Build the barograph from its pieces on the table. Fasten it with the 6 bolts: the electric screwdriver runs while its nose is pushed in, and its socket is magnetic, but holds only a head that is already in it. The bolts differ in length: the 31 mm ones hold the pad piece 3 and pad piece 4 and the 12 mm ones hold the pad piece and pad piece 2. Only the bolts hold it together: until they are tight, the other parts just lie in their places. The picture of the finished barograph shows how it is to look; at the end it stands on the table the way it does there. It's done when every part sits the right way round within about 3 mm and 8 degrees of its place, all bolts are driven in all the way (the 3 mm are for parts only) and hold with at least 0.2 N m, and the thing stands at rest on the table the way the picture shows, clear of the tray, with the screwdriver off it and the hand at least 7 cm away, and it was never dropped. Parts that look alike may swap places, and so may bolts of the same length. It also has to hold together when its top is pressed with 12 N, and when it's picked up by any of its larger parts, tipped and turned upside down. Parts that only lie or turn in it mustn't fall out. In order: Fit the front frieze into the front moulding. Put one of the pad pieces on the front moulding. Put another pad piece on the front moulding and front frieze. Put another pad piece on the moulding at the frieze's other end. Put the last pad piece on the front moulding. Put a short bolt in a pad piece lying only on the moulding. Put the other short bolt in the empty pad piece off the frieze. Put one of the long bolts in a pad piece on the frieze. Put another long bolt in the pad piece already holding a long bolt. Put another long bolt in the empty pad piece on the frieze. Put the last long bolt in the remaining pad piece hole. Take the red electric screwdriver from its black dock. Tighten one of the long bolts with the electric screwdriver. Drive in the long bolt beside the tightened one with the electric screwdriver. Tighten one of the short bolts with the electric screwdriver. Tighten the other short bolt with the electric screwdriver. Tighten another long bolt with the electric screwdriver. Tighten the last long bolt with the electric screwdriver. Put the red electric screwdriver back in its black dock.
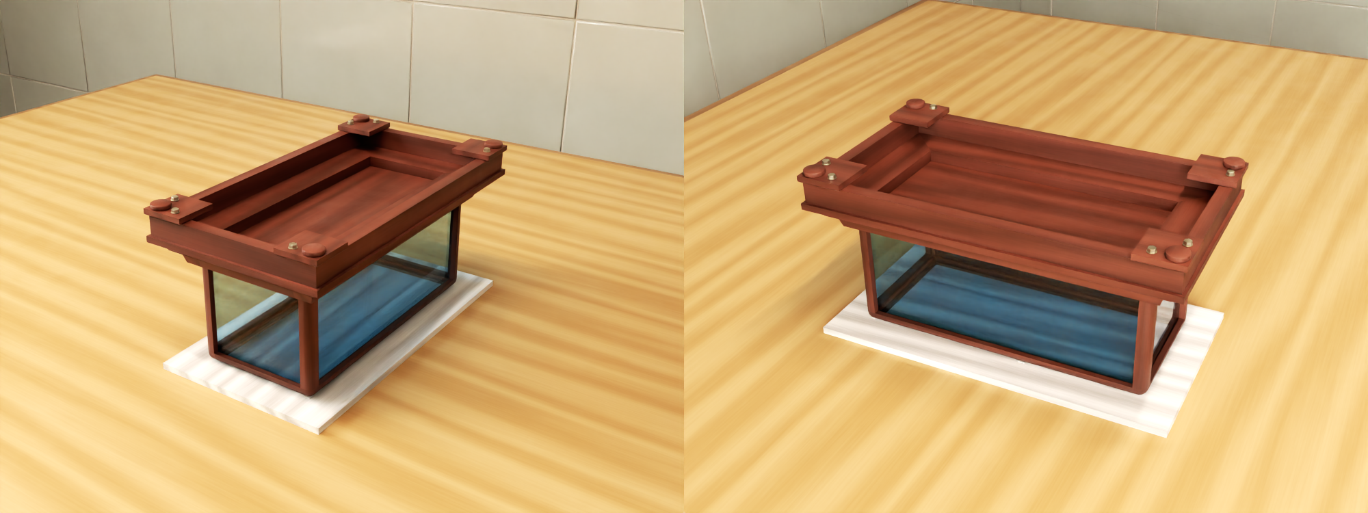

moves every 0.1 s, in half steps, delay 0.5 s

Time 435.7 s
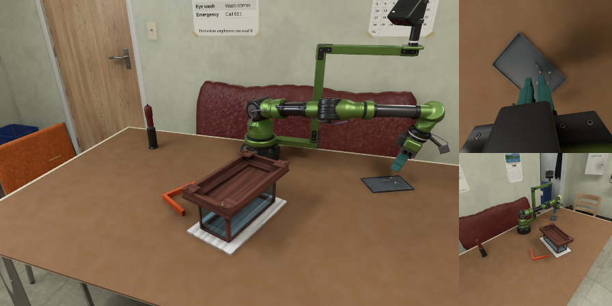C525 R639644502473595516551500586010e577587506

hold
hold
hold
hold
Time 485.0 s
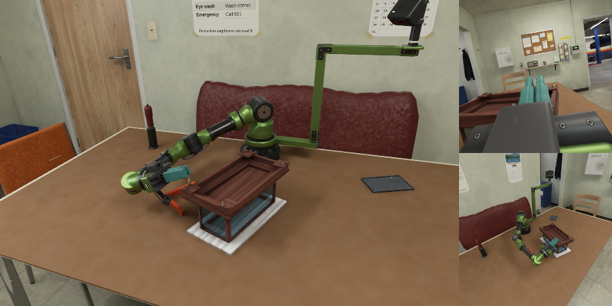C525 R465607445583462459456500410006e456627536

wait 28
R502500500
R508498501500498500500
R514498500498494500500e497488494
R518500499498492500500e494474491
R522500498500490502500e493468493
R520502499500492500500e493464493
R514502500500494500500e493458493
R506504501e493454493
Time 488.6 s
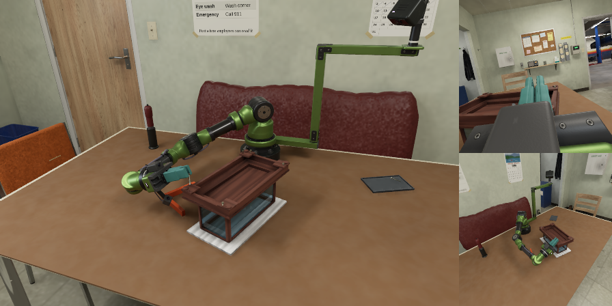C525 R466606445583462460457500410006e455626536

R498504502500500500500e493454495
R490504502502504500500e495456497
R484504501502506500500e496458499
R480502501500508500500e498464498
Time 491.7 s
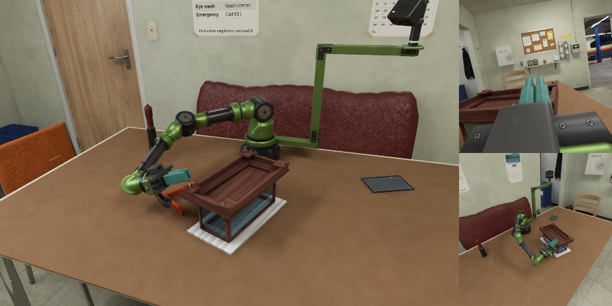C525 R465610445583463459456500410006e453605533

R500508500
R500506500
hold
hold
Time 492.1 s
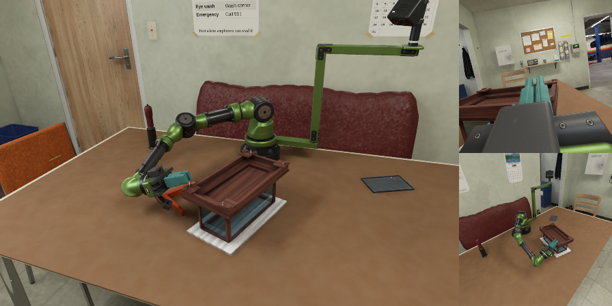C525 R465612445583463459456500410006e453606532

hold
hold
R500500498500500500514
R500500498500500500506
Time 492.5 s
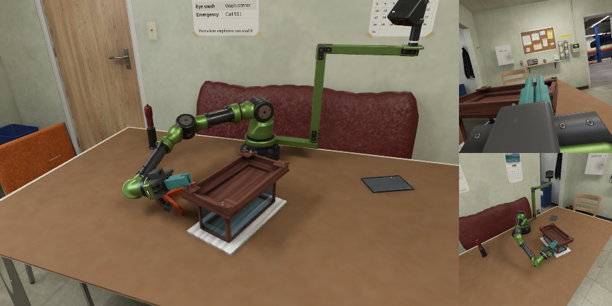C525 R465613445583463459456500410006e453607532

hold
hold
hold
hold
hold
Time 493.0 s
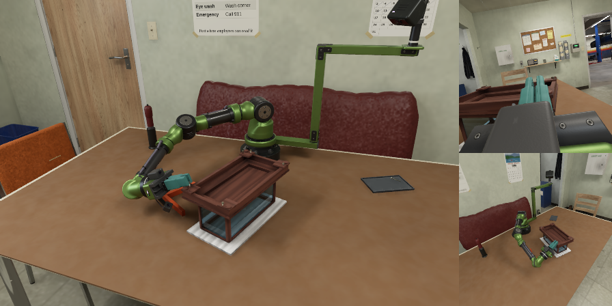C525 R465613445583463459456500410006e453607532

hold
hold
hold
hold
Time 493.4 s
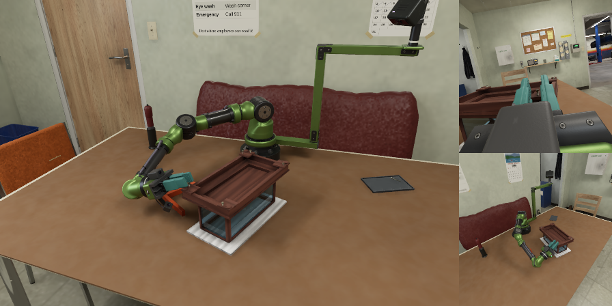C525 R465613445583463459456500410012e453607532

hold
hold
hold
hold
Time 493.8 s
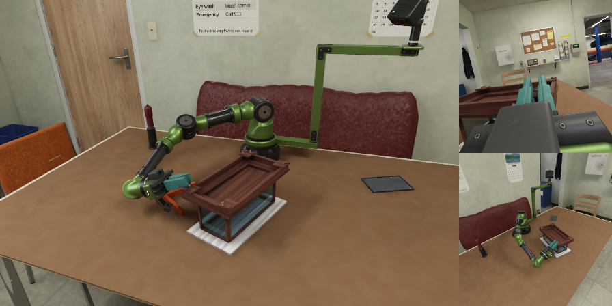C525 R465613445583463459456500410012e453607532

hold
hold
hold
hold
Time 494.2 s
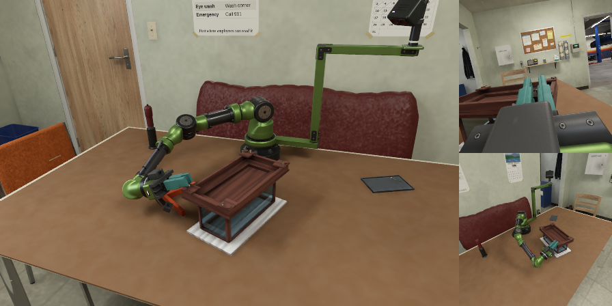C525 R465613445583463459456500410012e453607532

hold
hold
hold
hold
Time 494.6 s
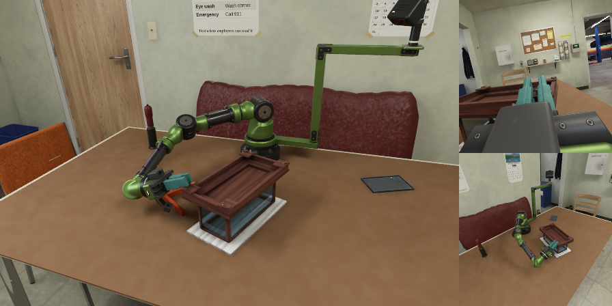C525 R465613445583463459456500410012e453607532

hold
hold
hold
hold
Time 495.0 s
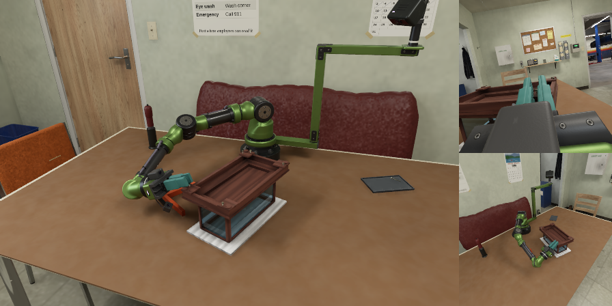C525 R465613445583463459456500410012e453607532

hold
hold
hold
hold
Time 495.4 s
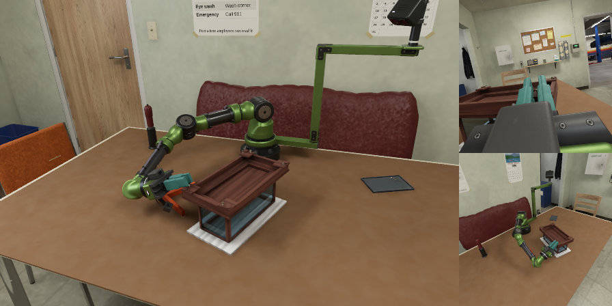C525 R465613445583463459456500410012e453607532

hold
hold
hold
hold
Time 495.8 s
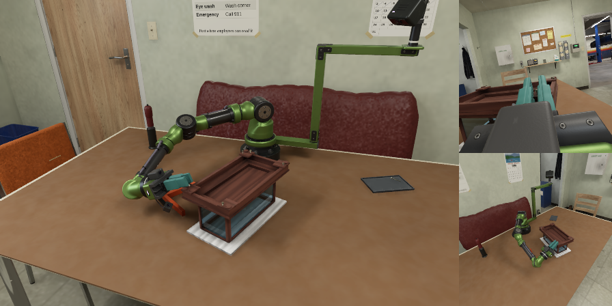C525 R465613445583463459456500410012e453607532

hold
hold
hold
hold
